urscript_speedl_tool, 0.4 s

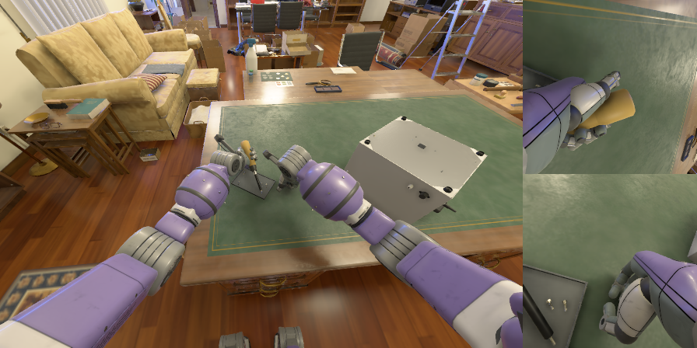R 79 540 374, -31 94 -11, 63 29 72, 2, tips 18 35 107, 18 59 108, 7 43 74, -10 40 66. L -12 477 530, 71 5 71, 32 -91 -26, 0, tips 65 -96 79, 21 -31 79, 5 -27 63, -11 -28 55. Base. Head -5 50. Camera 550, 0 77 64, 100 0 0

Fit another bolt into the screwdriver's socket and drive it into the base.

speedl(in_tool([0.000, 0.000, 0.000, 0.00, 0.00, 0.00]), a=5) # right
rq_move(251) # right
set_thumb([0.000, 0.000, 0.000]) # right
set_index([0.000, 0.000, 0.000]) # right
set_middle([0.000, 0.000, 0.000]) # right
set_ring([0.000, 0.000, 0.000]) # right
speedl(in_tool([0.007, 0.002, 0.001, 0.00, 0.00, -0.01]), a=5) # left
rq_move(255) # left
set_thumb([0.000, 0.000, 0.000]) # left
set_index([0.000, 0.000, 0.000]) # left
set_middle([0.000, 0.000, 0.000]) # left
set_ring([0.000, 0.000, 0.000]) # left
set_base([0.000, 0.000, 0.000])
set_head([0.00, 0.00])
